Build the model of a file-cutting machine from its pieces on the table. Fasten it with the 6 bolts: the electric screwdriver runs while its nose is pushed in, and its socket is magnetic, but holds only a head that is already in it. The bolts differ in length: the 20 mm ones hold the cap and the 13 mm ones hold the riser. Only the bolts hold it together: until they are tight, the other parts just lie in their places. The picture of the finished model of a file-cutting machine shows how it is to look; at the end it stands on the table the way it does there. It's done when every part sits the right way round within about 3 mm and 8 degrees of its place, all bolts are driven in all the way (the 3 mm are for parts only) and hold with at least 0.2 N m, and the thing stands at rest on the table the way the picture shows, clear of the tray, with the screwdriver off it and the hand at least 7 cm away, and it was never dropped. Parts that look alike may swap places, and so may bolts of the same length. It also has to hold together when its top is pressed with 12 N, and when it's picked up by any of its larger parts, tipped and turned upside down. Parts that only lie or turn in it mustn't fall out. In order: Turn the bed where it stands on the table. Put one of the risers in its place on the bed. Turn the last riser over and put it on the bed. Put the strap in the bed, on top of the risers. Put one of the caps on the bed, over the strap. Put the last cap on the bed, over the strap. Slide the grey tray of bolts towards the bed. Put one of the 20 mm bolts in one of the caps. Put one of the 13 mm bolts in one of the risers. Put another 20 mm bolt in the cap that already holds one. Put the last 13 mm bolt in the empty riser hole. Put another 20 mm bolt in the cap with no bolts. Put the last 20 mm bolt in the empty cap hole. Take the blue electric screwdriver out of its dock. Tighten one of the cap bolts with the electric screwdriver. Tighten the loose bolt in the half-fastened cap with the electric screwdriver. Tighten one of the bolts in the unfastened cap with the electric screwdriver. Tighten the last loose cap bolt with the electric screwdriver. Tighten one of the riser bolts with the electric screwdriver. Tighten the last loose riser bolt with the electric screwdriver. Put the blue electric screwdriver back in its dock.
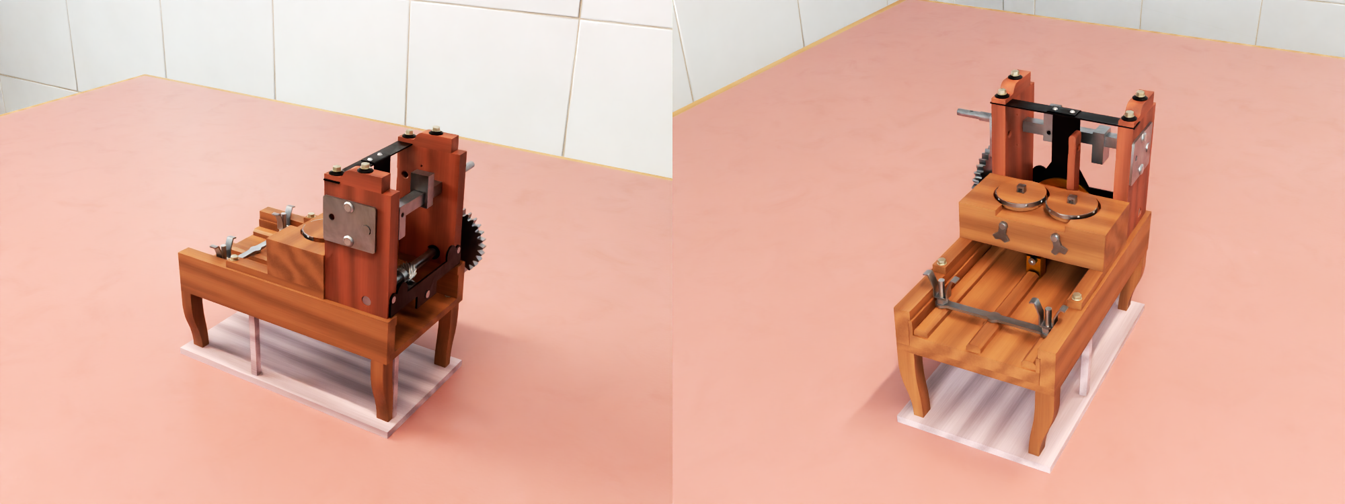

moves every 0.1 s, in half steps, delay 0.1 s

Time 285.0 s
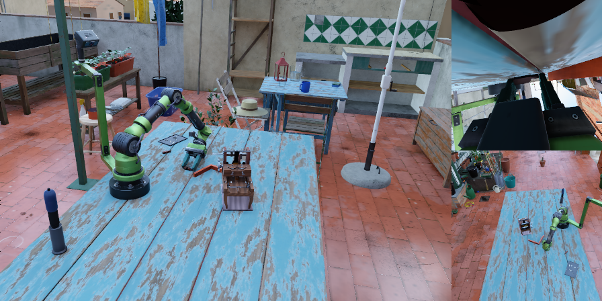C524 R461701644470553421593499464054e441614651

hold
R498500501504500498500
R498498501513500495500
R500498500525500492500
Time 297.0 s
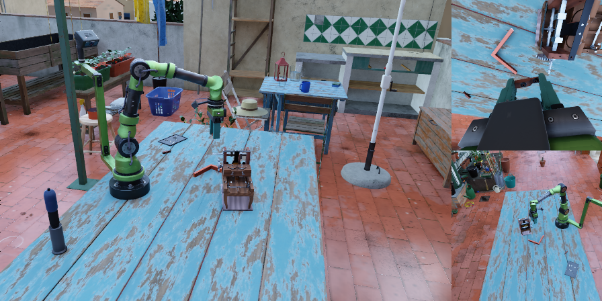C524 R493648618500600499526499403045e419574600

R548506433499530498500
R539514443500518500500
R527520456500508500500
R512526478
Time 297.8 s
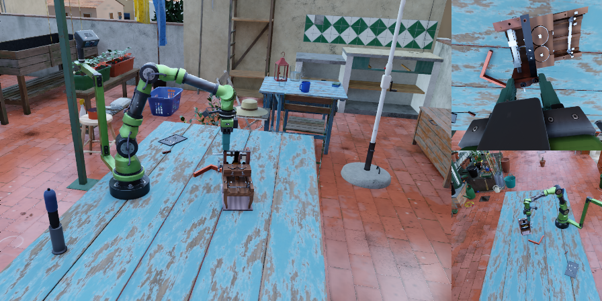C524 R504653602500600498506498400045e429577600

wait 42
R500502500
R500506500503502501500
R500506500
hold
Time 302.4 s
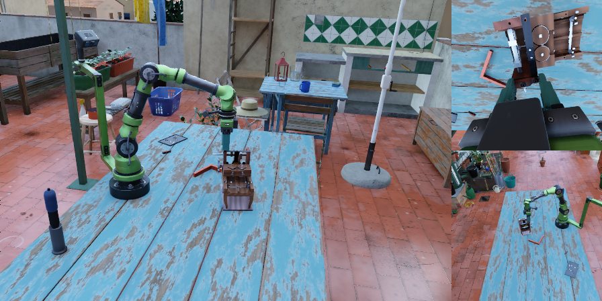C524 R504654602500600499505499400045e429577600

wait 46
R500502500
R500504500
R502506499
R500506500
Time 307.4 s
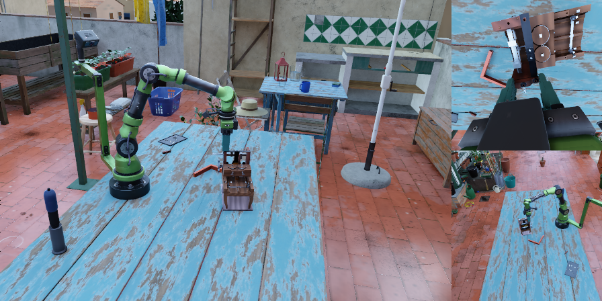C524 R504655602500600500505500400045e429577600

R500506500
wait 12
R500508500
hold
R500506500
hold
hold
hold
R498504501
R499504503
R501506502
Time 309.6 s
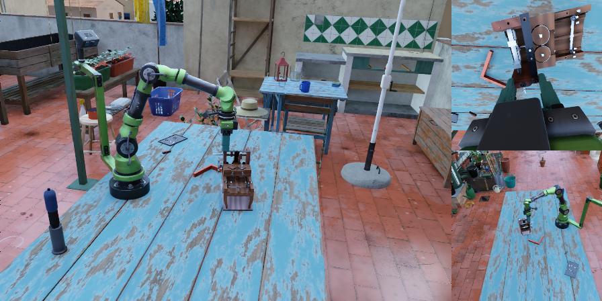C524 R504655602500600500505500400045e429577600

R503506501
hold
R502504499
R504504498
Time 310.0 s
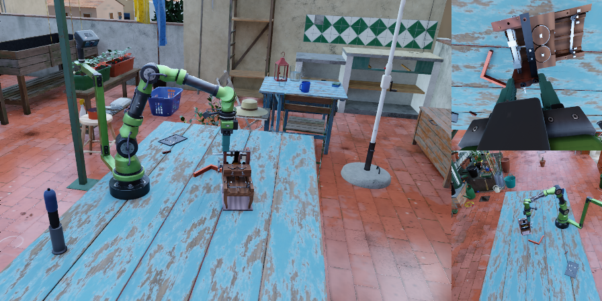C524 R504655602499600500505500400045e429578600

R503504497
R498504496
R496504495
R495506498
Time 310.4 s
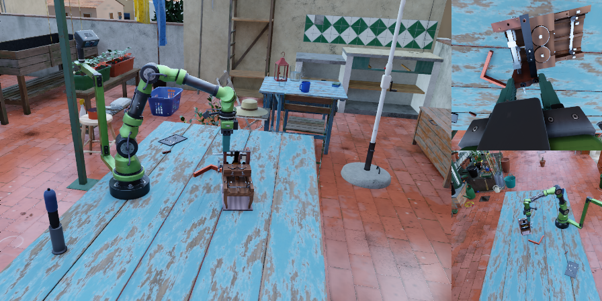C524 R504655602500600500505500400045e429578600

R494506500
hold
R495506504
R496506506
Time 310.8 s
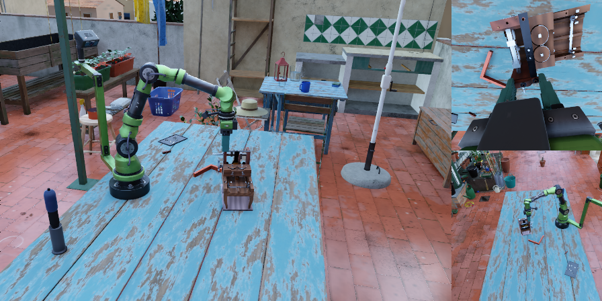C524 R504655602500600500505500400045e428577600

R495506509
R498506510
R501506508
R502506504
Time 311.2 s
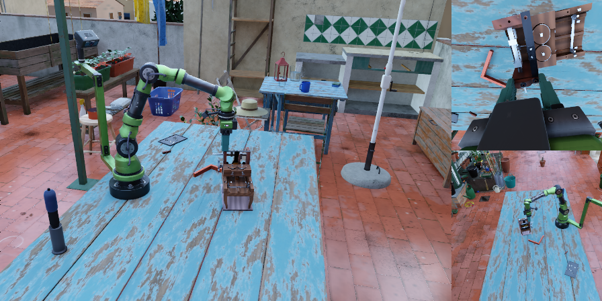C524 R504655603500600500505500400045e428577600

R504506500
hold
R506504498
R507504495
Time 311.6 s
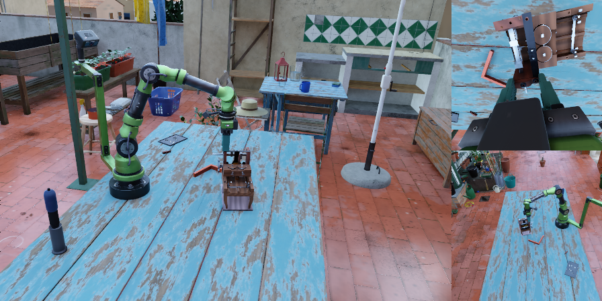C524 R504655603499600500505500400045e429578600

R504504494
R500506494
R499504492
R496504491
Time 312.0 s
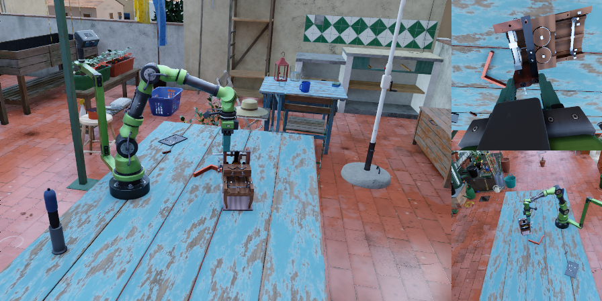C524 R505655602500600500505500400045e430578600

hold
R496506495
R495506498
hold
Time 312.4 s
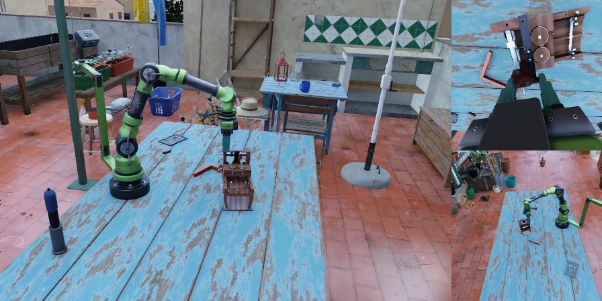C524 R504655601500600500505500400045e429577600

R494504502
hold
R494506502
R494506507
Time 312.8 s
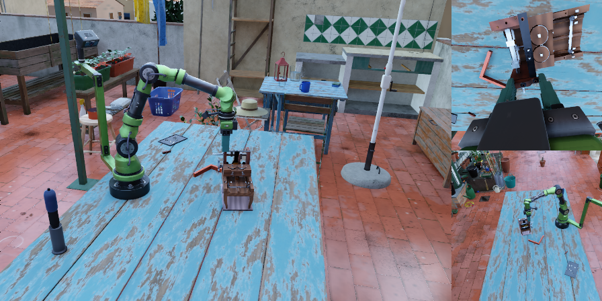C524 R504655602500600499505499400045e429577600

hold
R497506508
R496506512
R497506514
R499506513
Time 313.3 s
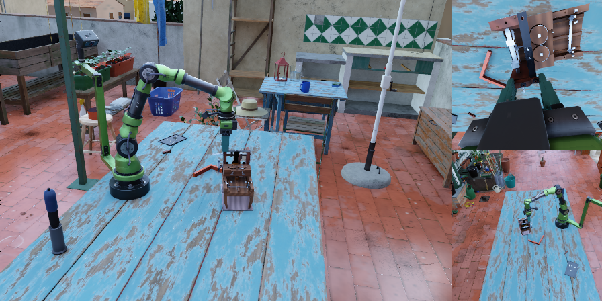C524 R504655602500600499505499400045e428577600

R501506513
R502506510
R503504503
R504504498
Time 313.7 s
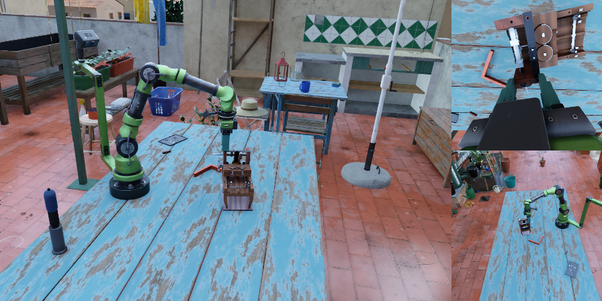C524 R504655603499600500505500400045e429577601

R504504494
R502504490
R502504488
R501504491
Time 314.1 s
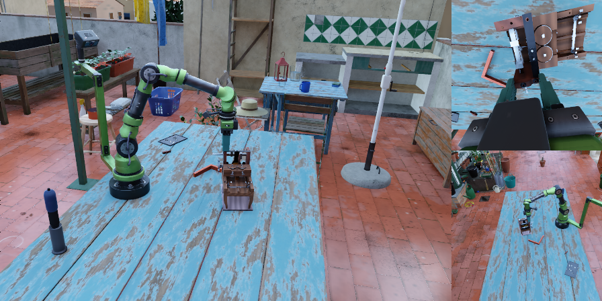C524 R504655603499600500505500400045e429578600

R500504494
R497504497498504501500
hold
R499504498500498500500
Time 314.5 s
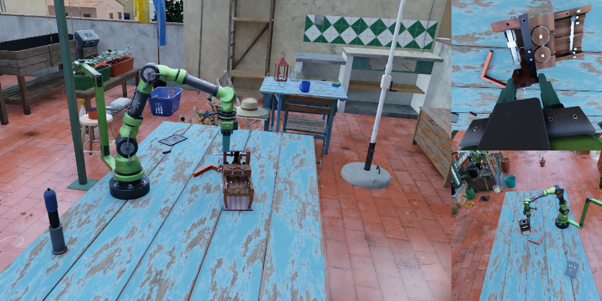C524 R504655602500600500504500400045e429577600

R497504499500492500500
R498504501
R499504503498500501500
R497504503498506501500
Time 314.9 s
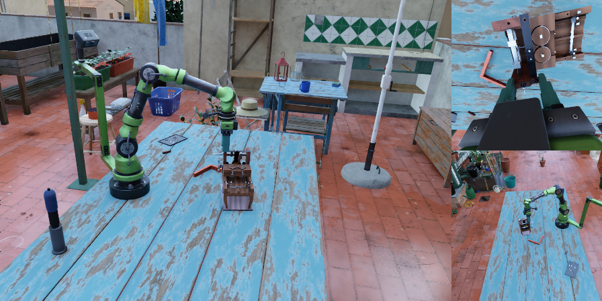C524 R504655602500600500507500400045e429577600

R497504503500506500500
R500506504501500502500
R500504506501494502500
R500504506500494500500
